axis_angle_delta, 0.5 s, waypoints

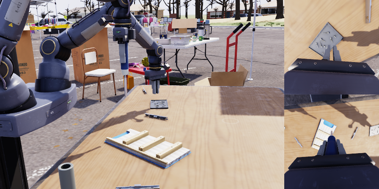R 433 62 1079, -1 -1 -100, 1 100 -1, 31. L 485 449 845, 0 -1 -100, -68 -73 0, 9. Base. Camera 738 -965 1231, -22 94 -27, 98 22 -4

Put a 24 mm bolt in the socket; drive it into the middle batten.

right position: 0.0 0.0 0.1; gripper: 0.0
left position: -0.3 0.0 -2.6; rotation: 0.00 0.01 1.00 20.2; gripper: 0.9
base: 0.0 0.0 0.0
